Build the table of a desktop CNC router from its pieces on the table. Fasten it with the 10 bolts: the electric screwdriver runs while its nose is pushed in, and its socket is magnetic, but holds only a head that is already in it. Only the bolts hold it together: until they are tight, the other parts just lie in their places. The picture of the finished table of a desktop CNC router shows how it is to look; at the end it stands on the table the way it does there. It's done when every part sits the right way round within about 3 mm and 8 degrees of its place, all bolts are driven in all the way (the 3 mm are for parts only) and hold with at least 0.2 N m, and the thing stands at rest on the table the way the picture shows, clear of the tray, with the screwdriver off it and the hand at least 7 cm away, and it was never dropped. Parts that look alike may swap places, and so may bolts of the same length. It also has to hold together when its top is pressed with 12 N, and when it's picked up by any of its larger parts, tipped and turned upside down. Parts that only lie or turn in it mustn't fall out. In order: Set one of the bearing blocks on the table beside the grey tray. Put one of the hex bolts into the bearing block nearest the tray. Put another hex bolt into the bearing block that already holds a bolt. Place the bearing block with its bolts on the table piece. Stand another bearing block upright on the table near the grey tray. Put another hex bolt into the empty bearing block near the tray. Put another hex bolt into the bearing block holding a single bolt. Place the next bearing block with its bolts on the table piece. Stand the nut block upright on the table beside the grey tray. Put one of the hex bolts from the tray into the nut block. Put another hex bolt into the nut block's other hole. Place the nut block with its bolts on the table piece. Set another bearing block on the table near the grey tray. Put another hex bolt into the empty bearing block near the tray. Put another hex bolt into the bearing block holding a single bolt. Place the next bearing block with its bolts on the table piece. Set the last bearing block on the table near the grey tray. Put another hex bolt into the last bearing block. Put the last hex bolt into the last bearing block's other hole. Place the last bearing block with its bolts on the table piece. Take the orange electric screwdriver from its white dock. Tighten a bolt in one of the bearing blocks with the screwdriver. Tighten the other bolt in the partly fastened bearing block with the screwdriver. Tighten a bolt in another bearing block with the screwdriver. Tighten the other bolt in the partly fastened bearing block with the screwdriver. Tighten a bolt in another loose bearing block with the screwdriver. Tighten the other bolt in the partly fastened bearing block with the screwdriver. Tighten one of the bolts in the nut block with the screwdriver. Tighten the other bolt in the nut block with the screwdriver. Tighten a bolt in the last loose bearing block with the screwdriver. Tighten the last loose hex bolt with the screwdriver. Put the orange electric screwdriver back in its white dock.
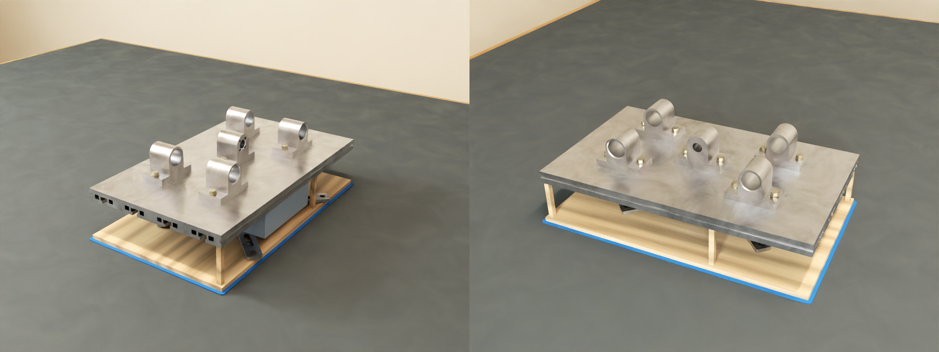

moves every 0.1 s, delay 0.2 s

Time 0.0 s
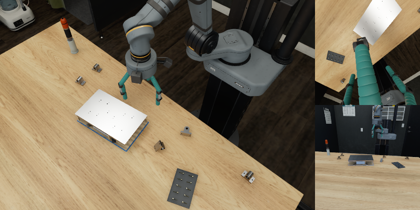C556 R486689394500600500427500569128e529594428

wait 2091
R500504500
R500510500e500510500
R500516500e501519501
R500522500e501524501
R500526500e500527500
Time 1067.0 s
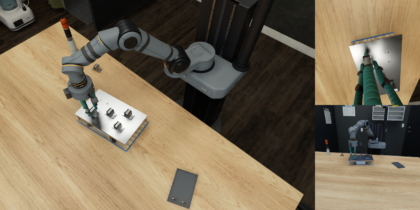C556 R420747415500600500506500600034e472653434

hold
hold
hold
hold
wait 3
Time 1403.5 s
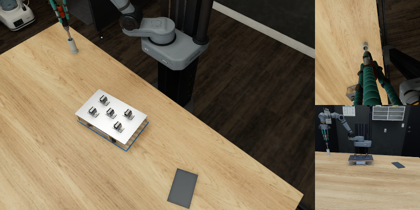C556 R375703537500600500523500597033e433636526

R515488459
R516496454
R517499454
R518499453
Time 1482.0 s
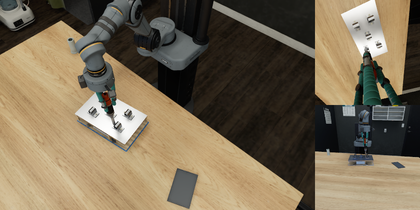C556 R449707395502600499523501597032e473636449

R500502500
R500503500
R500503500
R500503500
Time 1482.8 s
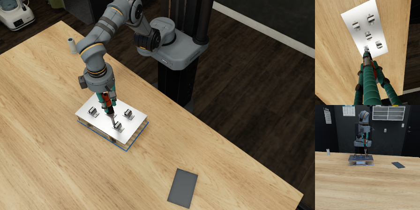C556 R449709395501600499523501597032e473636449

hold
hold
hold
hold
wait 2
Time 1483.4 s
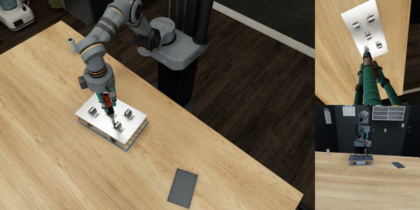C556 R449709395501600499523501597032e473636449

hold
hold
hold
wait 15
R500502500
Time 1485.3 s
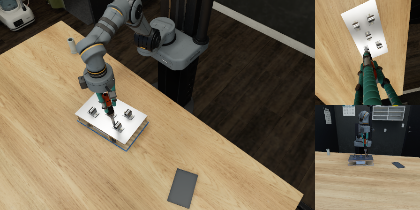C556 R449709395501600499523501597032e473636449

R500503500
hold
R500503500
hold
R500503500
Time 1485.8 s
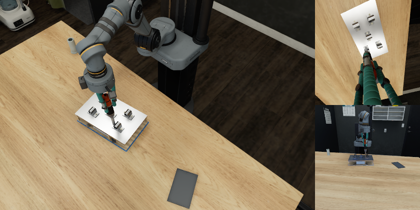C556 R449709395501600499523501597032e473636449

R501504500
hold
hold
hold
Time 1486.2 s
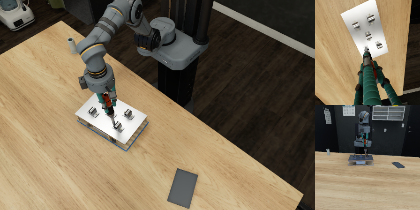C556 R449709395501600499523501597032e474636449

R500504500
hold
hold
hold
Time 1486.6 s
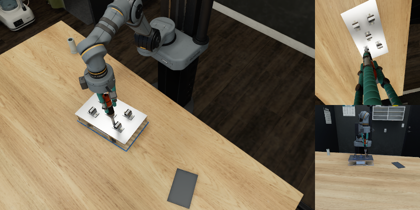C556 R449710395501600499523501597032e474636449

R500504500
hold
hold
hold
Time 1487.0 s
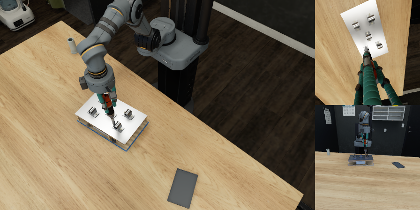C556 R449710395501600499523501597032e474636449

R500504500
hold
hold
R500504500
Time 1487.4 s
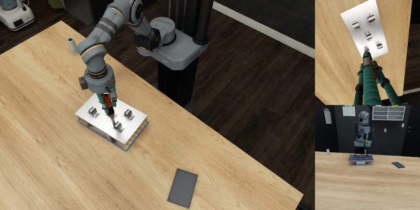C556 R449710395501600499523501597032e474636449

hold
hold
hold
R500504500
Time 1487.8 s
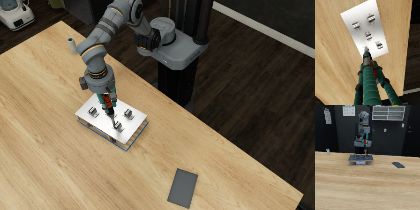C556 R449710395501600498523501597032e474636449

hold
hold
R500504499
hold
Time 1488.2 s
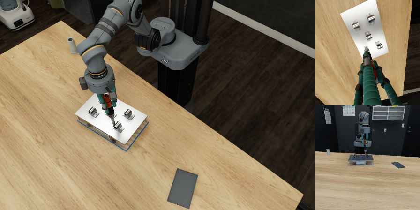C556 R449710395501600498523501597032e474636449

R500504500
hold
R500504500
hold
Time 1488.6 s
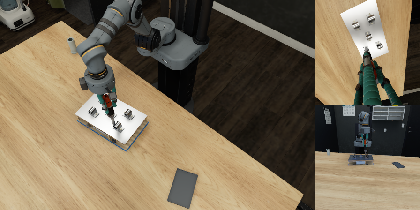C556 R449711395501600499523501597032e474636449

hold
hold
R500504500
hold
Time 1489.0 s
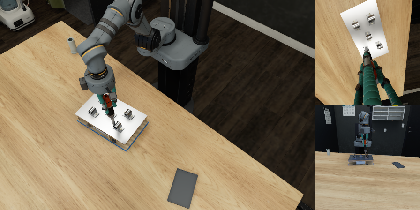C556 R449711395501600499523501597032e474636449

hold
hold
R500504500
hold
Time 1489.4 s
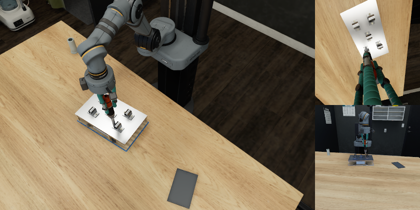C556 R449711395501600499523501597032e474636449

hold
hold
hold
hold
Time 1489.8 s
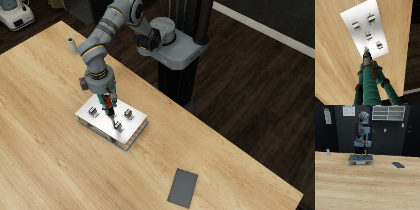C556 R449711395501600498523501597032e474636449

hold
Re504500497
hold
hold
hold
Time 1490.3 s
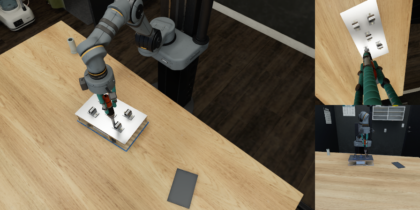C556 R449711395502600498523501597032e474636449

hold
hold
hold
hold
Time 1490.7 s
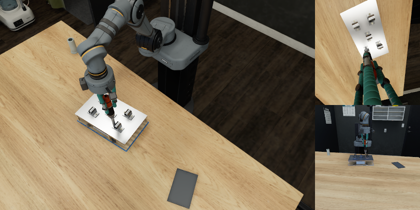C556 R449711395501600498523501597032e475636449

hold
hold
hold
hold
R500501499
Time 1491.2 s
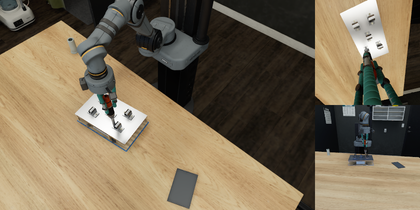C556 R449711395501600498523501597032e475636449

R500498499
R500496500
R500494500
R501489500
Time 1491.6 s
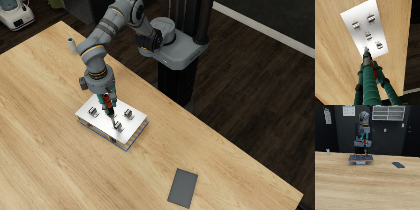C556 R449710395501600499523501597032e475636448

R501484500
R500481500
R501478499
R509482494
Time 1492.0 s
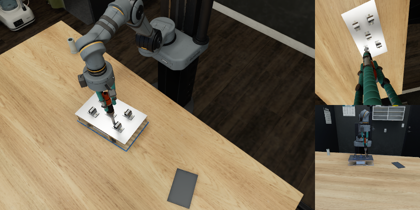C556 R449705395502600499523501597032e475636448

R519490487
R521499486
R516504489
R507504495
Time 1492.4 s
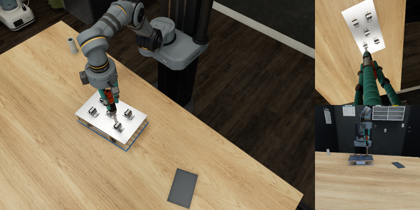C556 R455700390502600499523500597032e477638444

hold
hold
hold
hold
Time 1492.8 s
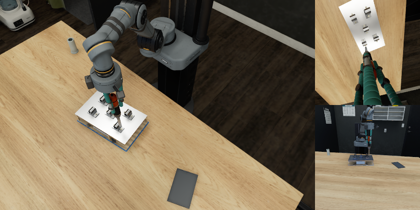C556 R457701389502600499523501597032e478638444

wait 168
R501500501
R501501501
R501503501
R501505501
R500506501
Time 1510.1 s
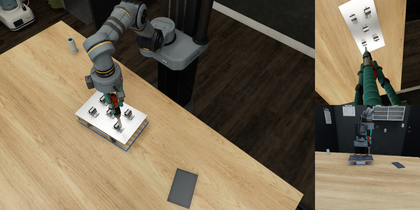C556 R457701389502600499523501597032e478638444

R500507500
R500508500
R500507500
R500504501
